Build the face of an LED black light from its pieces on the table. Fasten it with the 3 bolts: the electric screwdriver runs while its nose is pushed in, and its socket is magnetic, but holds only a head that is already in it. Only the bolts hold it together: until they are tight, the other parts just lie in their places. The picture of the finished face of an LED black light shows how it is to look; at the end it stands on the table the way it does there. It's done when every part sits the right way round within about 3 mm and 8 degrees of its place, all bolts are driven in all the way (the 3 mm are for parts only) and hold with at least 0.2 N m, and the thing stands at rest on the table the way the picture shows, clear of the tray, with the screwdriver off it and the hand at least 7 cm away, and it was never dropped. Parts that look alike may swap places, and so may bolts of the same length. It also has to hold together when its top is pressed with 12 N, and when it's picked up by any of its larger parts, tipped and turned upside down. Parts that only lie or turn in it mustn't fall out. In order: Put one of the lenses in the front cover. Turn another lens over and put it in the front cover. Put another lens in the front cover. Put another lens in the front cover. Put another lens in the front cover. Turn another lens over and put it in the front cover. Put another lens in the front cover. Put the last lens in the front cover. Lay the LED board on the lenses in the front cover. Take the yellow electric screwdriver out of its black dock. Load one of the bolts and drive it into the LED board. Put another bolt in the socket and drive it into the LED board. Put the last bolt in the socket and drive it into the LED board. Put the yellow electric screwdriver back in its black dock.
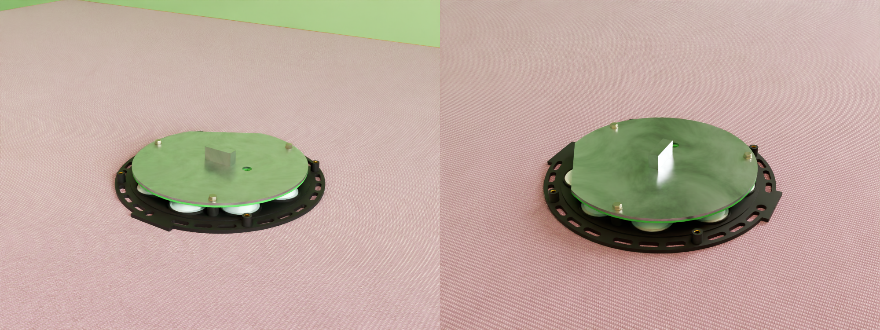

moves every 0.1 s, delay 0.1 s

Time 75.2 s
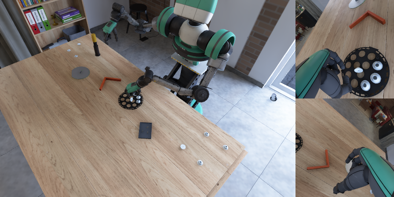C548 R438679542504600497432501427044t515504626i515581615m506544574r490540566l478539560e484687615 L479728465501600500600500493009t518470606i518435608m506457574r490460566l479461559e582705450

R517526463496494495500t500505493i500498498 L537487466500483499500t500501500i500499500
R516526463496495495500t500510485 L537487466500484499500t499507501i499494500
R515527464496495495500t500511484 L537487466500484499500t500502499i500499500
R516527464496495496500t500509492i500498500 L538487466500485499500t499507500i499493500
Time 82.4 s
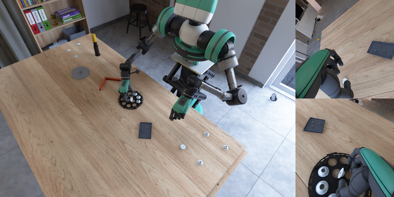C548 R472744471534593485459500409026t516518607i516575607m506544574r490540566l479539559e491712581 L542707409500600499559500580026t516482607i516424608m506457574r490460566l479461559e630699440

R503507499t500503499i500497499m500500499r500500499l500500499
R503506499t500506499i501494499m500500497r500500497l500500497
R503506499t500508498i501493498l501500497
R502505499t500499500i500501501m500499500r500500499l501500500
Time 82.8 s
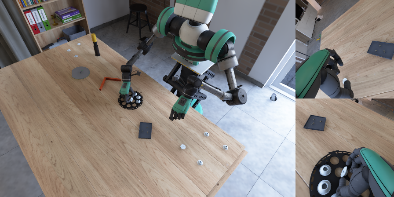C548 R473748471533593485459500409018t516524606i517570606m506544572r490540564l479539557e492713581 L542706409500600499559500580026t516482607i516424608m506457574r490460566l479461559e630699440

R501503500m500500503r500500502l500500502
R501501500
hold
Rr500500501l500500501
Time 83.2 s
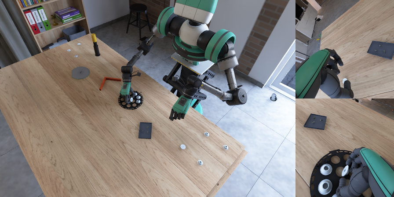C548 R474749471533593485459500409023t516520606i517573608m506544574r490540566l479539560e493713581 L542707409500600499559500580026t516482607i516424608m506457574r490460566l479461559e630699440

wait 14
Ri500499500
R500499501499499500500t500503500i500497499m500500499r500500499l500500499
R500499501499499499500m500500497r500500497l501500497
Rt500504500i500496499
Rt500503499m500500497r500500497l501501497
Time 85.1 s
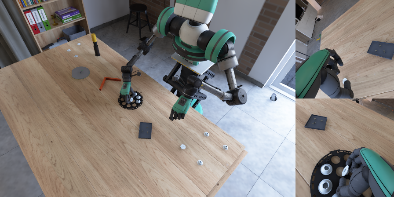C548 R474749471534593484459499409020t516522606i517571607m506544573r490540565l479539558e492713581 L542707409500600499559500580026t516482607i516424608m506457574r490460566l479461559e630699440

Rt500503500i500497500m500500497r500500497l501500497
Rm500500497r500500497l500500498
Rt500502500i500498500m500500497r500500497l500500498
Rt501503499i501497499m500500497
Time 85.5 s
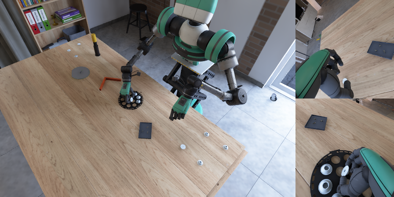C548 R474749471534593484460499409016t516525606i517568607m506544569r491540561l479539555e492713581 L542707409500600499559500580026t516482607i516424608m506457574r490460566l479461559e630699440

Rm501500497r499501498l500501499
Rt501503499i501497499m501500497l500501499
hold
Ri500497500r500501499l500501499
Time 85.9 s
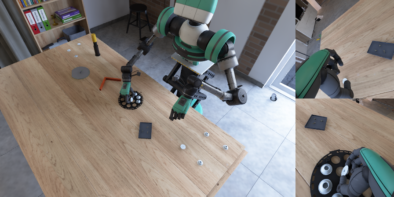C548 R474749471534593484460499409015t517526606i518567607m507544566r490540559l479540553e492713581 L542707409500600499559500580026t516482607i516424608m506457574r490460566l479461559e630699440

Rt500503500
Rt500503500i500498500r500502499
Ri500497500
hold
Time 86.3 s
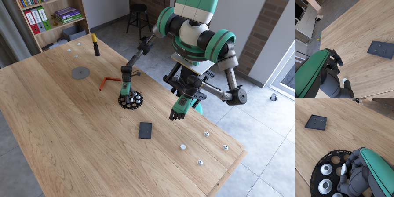C548 R474749471534593484460499409010t517529606i518564607m507544565r490542557l478541552e492713581 L542706409500600499559500580026t516482607i516424608m506457574r490460566l479461559e630699440

Rt500502499
Rt500502500m500500501r500500501
Rm499500502l501499501
Rt500501500i500499500m499500503r500499503l501499502
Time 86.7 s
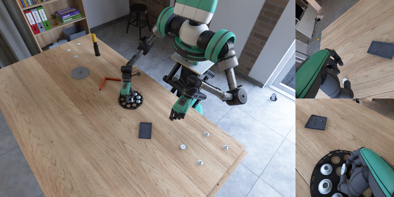C548 R474749471534593484459499409010t517529606i518564607m507544565r490542558l478541552e492713581 L542706409500600499559500580026t516482607i516424608m506457574r490460566l479461559e630699440

Rm500500503r500499503l501499503
Rm500500503r500499503
Rm500500503r500499502l500500502
Rt500500499m500500503r500499502l500500502
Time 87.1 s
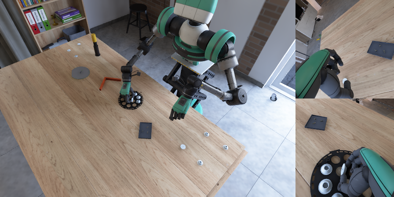C548 R474749471534593484460499409010t517530606i518564607m506544569r490541562l479540555e492713581 L542706409500600499559500580026t516482607i516424608m506457574r490460566l479461559e630699440

Rr500500502
Ri500501500m500500502l500500502
Rr500500501
Rr500500501
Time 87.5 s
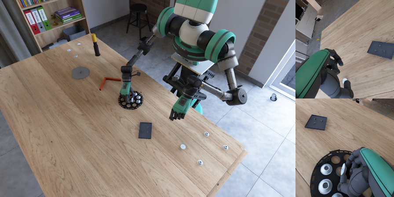C548 R474749471534593484460499409010t517529606i518565608m506544572r490541564l479540558e492713581 L542707409500600499559500580026t516482607i516424608m506457574r490460566l479461559e630699440

Rt500500501i500499500
Rm500500501
Ri499500500
R500499500i500501500
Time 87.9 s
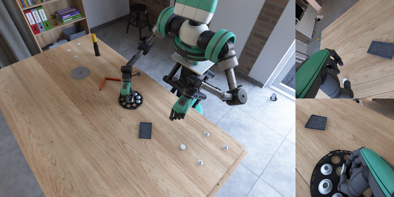C548 R474749471534593484460499409010t517529607i518564608m506544572r490541564l479540558e492713581 L542707409500600499559500580026t516482607i516424608m506457574r490460566l479461559e630699440

Rl500499501
Rt500499500m500500502r500500502
hold
Rm500500501l500500501
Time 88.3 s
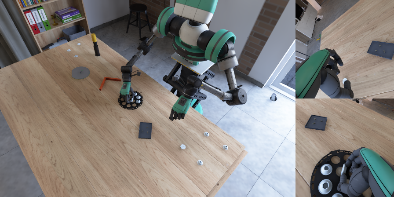C548 R474748471534593484460499409011t517529607i518565608m506543574r490541566l479539559e492713581 L542707409500600499559500580026t516482607i516424608m506457574r490460566l479461559e630699440

hold
hold
hold
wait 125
R501499500
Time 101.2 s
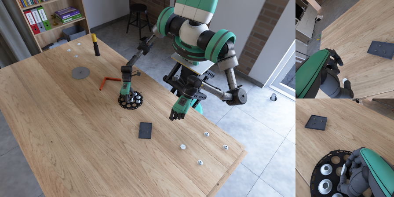C548 R474748471534593484460499409011t517528607i518565608m506544574r490541566l478539560e492713581 L542707409500600499559500580026t516482607i516424608m506457574r490460566l479461559e630699440

hold
R501499500
R501499499
R502499499
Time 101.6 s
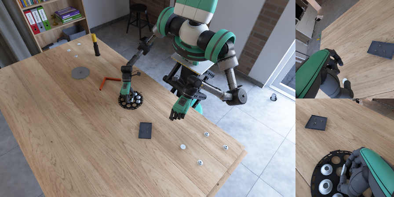C548 R474748471534593484460499409011t517528607i518565608m506544574r490541566l478539560e492713581 L542707409500600499559500580026t516482607i516424608m506457574r490460566l479461559e630699440

R502499499
R502499499
R502498499
R502498499
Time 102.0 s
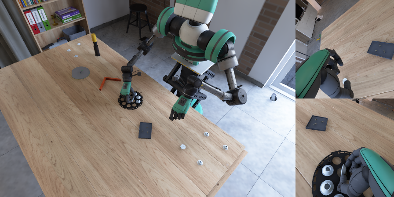C548 R475748470534593484460499409011t517528607i518565608m506544574r490541566l478539560e493713581 L542707409500600499559500580026t516482607i516424608m506457574r490460566l479461559e630699440

R502498500
hold
R500499500
hold
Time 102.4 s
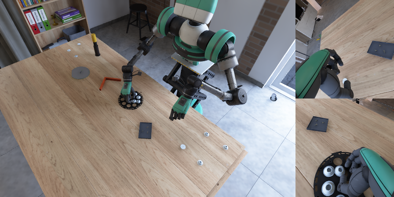C548 R475747470534593484459499409011t517528607i518565608m506544574r490541566l478539560e493713581 L542706409500600499559500580026t516482607i516424608m506457574r490460566l479461559e630699440

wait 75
Rt500499500i500501500
R501500500501499502500
R502499499501497504500
R503498499502495507500t500498500i499502500
R503497498504494511500t500499500i500501500
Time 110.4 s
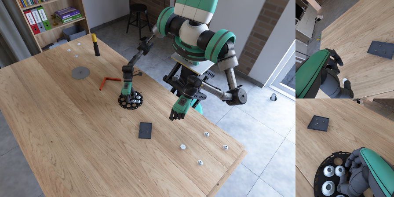C548 R476747470531594486462499407013t517527607i518566608m506544574r490541566l478539560e492713580 L542707409500600499559500580026t516482607i516424608m506457574r490460566l479461559e630699440

R504497498504492513500t499496500i499504500
R505498498504491514500t500499500i500501500
R505498498504492513500t499495500i499505500
R505498498504492512500t500499500i500501500
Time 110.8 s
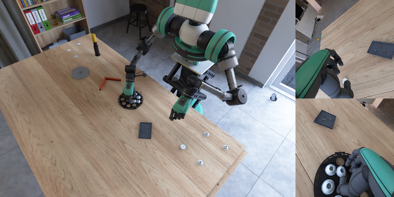C548 R477747470515599494472498404017t517525607i517569608m506544574r490541566l478539560e490712578 L542707409500600499559500580026t516482607i516424608m506457574r490460566l479461559e630699440

R504499499504494510500t500496500i500504500
R502500499503496507500t500499500i500501500
R502502499501497504500t500498500
R502505499
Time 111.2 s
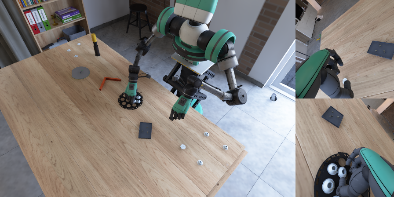C548 R478746469501600500481500402022t517521607i517573608m506544574r490541566l478539560e489711576 L542707409500600499559500580026t516482607i516424608m506457574r490460566l479461559e630699440

hold
R501502500
R500500500
hold
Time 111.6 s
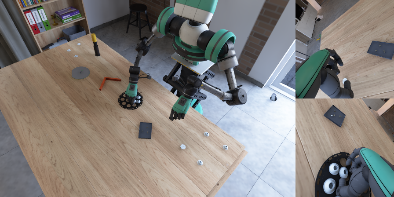C548 R478748469499600500483500402023t517521607i517572608m506544574r490541566l478539560e489711576 L542707409500600499559500580026t516482607i516424608m506457574r490460566l479461559e630699440

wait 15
R500501500
R500502500
R500503500
R500503501
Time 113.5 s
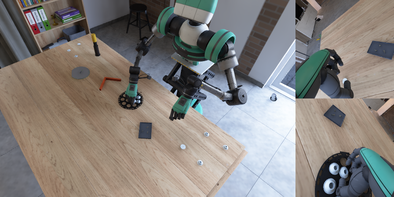C548 R478748469499600500483499402023t517521607i517572608m506544574r490541566l478539560e489711576 L542707409500600499559500580026t516482607i516424608m506457574r490460566l479461559e630699440

hold
hold
R500500500
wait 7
Rt500501500
hold
R500500500i500499500
Rt500503499i500497499m500500499r500500499l501500499
Rt500504499i500496499m500500497r500500497l501500497
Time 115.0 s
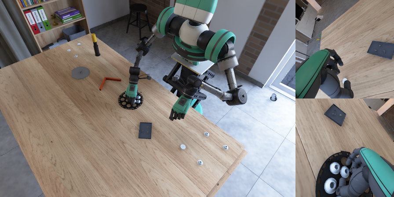C548 R478749469499600500483499402022t517521607i517572608m506544574r490541566l478539560e490711577 L542707409500600499559500580026t516482607i516424608m506457574r490460566l479461559e630699440

R500500500t500504499i500496499
R500501500i500497499m500500497r500500497l500500497
Rt500502500m500500497r500500497l500500498
Rt500502500i500498500m500500497r500500497l500500498
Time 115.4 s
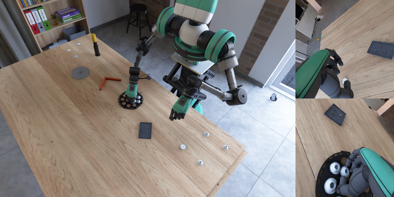C548 R478750469499600500483499402015t517526606i517568607m506544571r490541563l479539557e490711577 L542707409500600499559500580026t516482607i516424608m506457574r490460566l479461559e630699440

Ri500498500m500500497r500500497l500501498
Rt501503500i501497500m500500497r500500497l500501498
Rm500500497r500501498
Rt501504499i501496499r500501498l500501499
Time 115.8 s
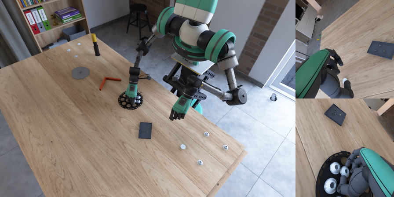C548 R478749469499600499483499402014t517526606i518567607m506544567r490541559l479540554e490711576 L542706409500600499559500580026t516482607i516424608m506457574r490460566l479461559e630699440

Ri500496499m500501498l500501499
Rr499501499
hold
hold
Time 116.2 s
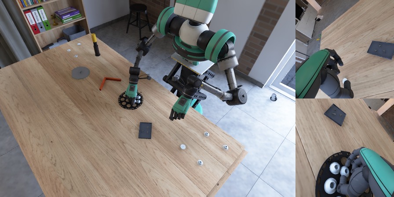C548 R478749469499600499483499402014t517527606i517567607m506545565r490542558l478541553e490711577 L542707409500600499559500580026t516482607i516424608m506457574r490460566l479461559e630699440

hold
hold
R499498501
R497495502
R495495503
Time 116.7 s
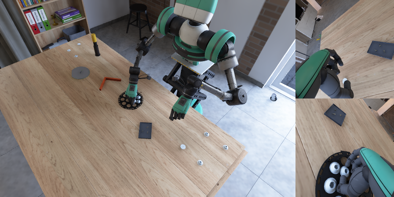C548 R477749469499600500483500402014t517527606i517567608m506545564r489542558l478541552e489711577 L542707409500600499559500580026t516482607i516424608m506457574r490460566l479461559e630699440

R494497504
R496499503
hold
hold
